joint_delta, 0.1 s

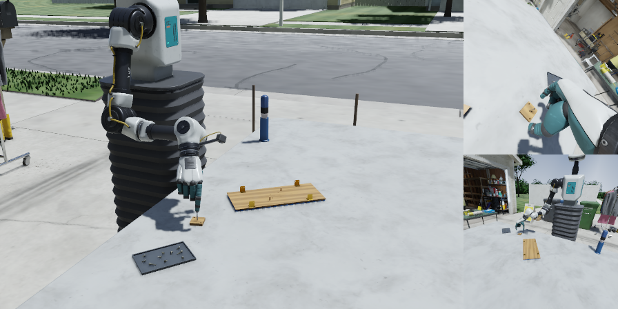R joints -3 19 95 -14 -74 65, 395 -428 68, 1 0 -100, 51 -86 0, 41, tips 15 9 125, 15 86 126, 6 43 74, -10 41 66, -21 39 59. Torso joints 430. Base. Camera 1028 -1511 692, -40 84 -35, 91 42 -1

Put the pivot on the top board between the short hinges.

R500500500500500500526t500480499i500519498m500500500r500500500l500500500 B500500500
